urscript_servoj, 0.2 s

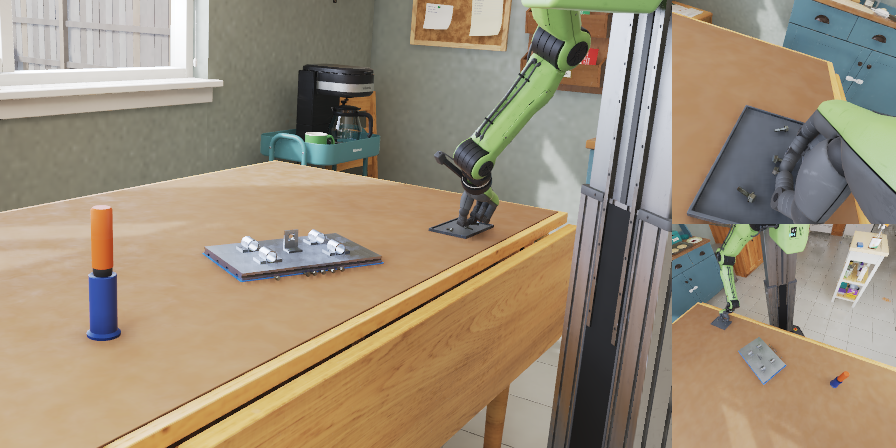R joints -45 34 76 -61 169, -16 -535 13, 16 -25 -96, -82 -58 1, 0, tips 18 39 107, 19 53 108, 6 45 63, -10 43 56. Torso joints 877. Base. Camera 665 1138 466, -21 -94 -25, -98 20 5
servoj([-0.7804, 0.5992, 1.3336, -1.0608, 2.9443])
rq_move(255)
set_thumb([0.018, 0.039, 0.107])
set_index([0.019, 0.053, 0.108])
set_middle([0.006, 0.045, 0.063])
set_ring([-0.010, 0.043, 0.056])
set_torso([0.877])
set_base([0.000, 0.000, 0.0000])

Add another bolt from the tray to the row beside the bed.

servoj([-0.7890, 0.6071, 1.3398, -1.0458, 2.9313])
set_thumb([0.018, 0.043, 0.104])
set_index([0.020, 0.048, 0.105])
set_middle([0.006, 0.045, 0.062])
